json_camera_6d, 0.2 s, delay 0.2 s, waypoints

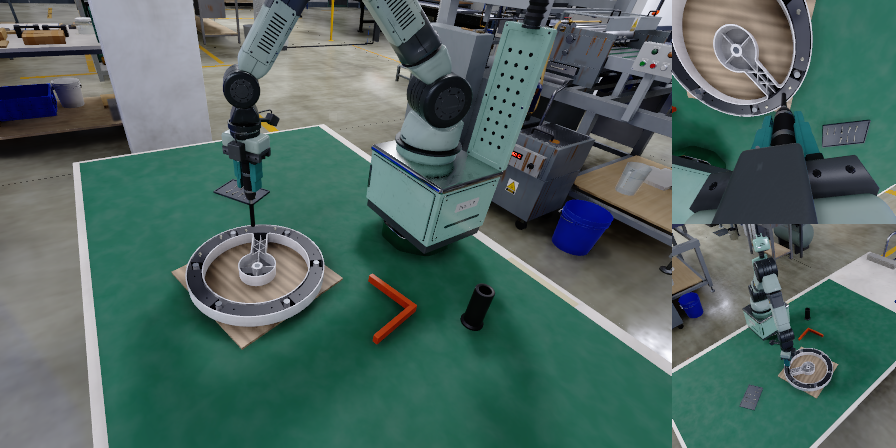R -205 -97 863, -7 81 58, -92 -28 28, 29. Camera 616, 6 -81 -58
{"arm": {"position": [-0.205, -0.097, 0.863], "rotation": [-0.387, 0.517, -0.763, -0.920, -0.276, 0.280], "gripper": 0.029}}

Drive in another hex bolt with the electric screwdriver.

{"arm": {"position": [-0.152, -0.099, 0.866], "rotation": [-0.385, 0.505, -0.772, -0.920, -0.273, 0.280], "gripper": 0.001}}
